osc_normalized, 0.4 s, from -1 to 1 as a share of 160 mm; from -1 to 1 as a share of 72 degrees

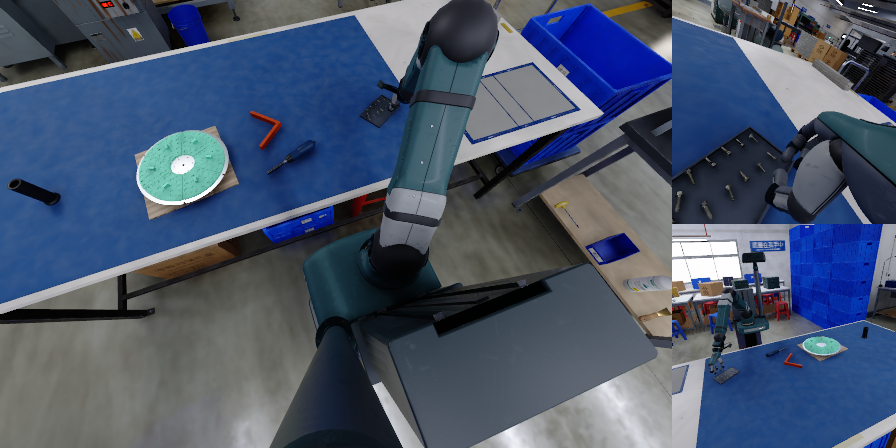R 628 -297 28, 24 14 -96, 66 -75 6, 4, tips 18 33 106, 18 61 108, 6 43 74. Base. Camera -7 155 676, 34 -12 -93, -33 -95 0

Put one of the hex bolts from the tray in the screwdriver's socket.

[0.073, 0.035, -0.088, -0.001, 0.000, 0.008, 0.91, 0.000, 0.000, 0.000, 0.000, 0.000, 0.000, 0.000, 0.000, 0.000, 0.000, 0.000, 0.000]
